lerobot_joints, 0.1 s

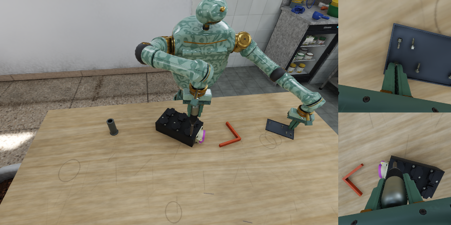R joints 125 25 -101 74 -110 113 20, 607 -153 245, 4 0 -100, -16 -99 0, 34. L joints 58 48 -28 73 99 -126 -166, 567 461 15, 0 0 -100, -58 -82 0, 3. Torso joints 210. Base. Camera 1116 -328 797, -69 8 -72, 12 99 1
{"right_j1.pos": 124.9, "right_j2.pos": 24.9, "right_j3.pos": -100.6, "right_j4.pos": 74.2, "right_j5.pos": -110.3, "right_j6.pos": 112.7, "right_j7.pos": 20.1, "right_grip.pos": 31, "left_j1.pos": 57.8, "left_j2.pos": 47.5, "left_j3.pos": -28.4, "left_j4.pos": 72.7, "left_j5.pos": 98.7, "left_j6.pos": -125.9, "left_j7.pos": -165.9, "left_grip.pos": 3, "t1.pos": 210.4, "forward.pos": 0.0, "left.pos": 0.0, "turn_left.pos": 0.0}

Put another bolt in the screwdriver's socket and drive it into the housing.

{"right_j1.pos": 125.0, "right_j2.pos": 24.8, "right_j3.pos": -100.6, "right_j4.pos": 74.0, "right_j5.pos": -110.3, "right_j6.pos": 112.8, "right_j7.pos": 20.0, "right_grip.pos": 22, "left_j1.pos": 57.7, "left_j2.pos": 47.5, "left_j3.pos": -28.3, "left_j4.pos": 72.6, "left_j5.pos": 98.5, "left_j6.pos": -125.7, "left_j7.pos": -166.1, "left_grip.pos": 4, "t1.pos": 210.4, "forward.pos": 0.0, "left.pos": 0.0, "turn_left.pos": 0.0}
